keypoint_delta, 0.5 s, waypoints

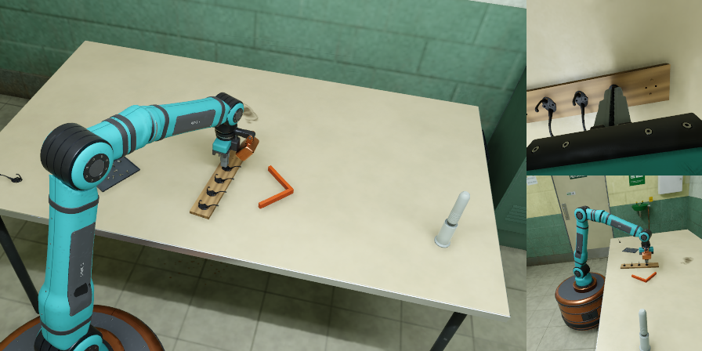R -66 1159 1217, -3 100 1, 31 0 95, 4. Base. Camera 1199, 4 71 71, 100 -5 0

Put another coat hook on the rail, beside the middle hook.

R501499500496500493501500508
